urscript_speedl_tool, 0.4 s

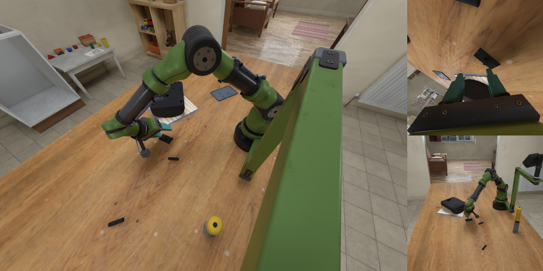R -178 474 368, 35 77 54, -84 51 -19, 50. Camera 537, 0 81 59, 100 0 0

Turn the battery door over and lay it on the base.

speedl(in_tool([-0.003, -0.003, -0.004, -0.09, 0.12, -0.70]), a=5)
rq_move(130)
